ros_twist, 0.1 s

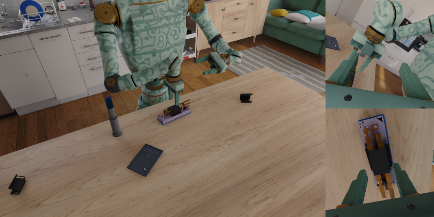R 351 -40 866, -1 0 -100, -100 -8 1, 45. L 330 131 997, 0 -100 1, -94 1 35, 73. Base. Camera 1122 -447 1517, -71 31 -63, 44 90 -5

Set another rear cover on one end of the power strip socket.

right_twist: {linear: {x: 0.000, y: 0.000, z: 0.000}, angular: {x: 0.00, y: 0.00, z: 0.00}}
right_gripper: {position: 0.045}
left_twist: {linear: {x: 0.015, y: 0.026, z: -0.018}, angular: {x: 0.15, y: -0.28, z: -0.09}}
left_gripper: {position: 0.087}
cmd_vel: {linear: {x: 0.000, y: 0.000}, angular: {z: 0.00}}
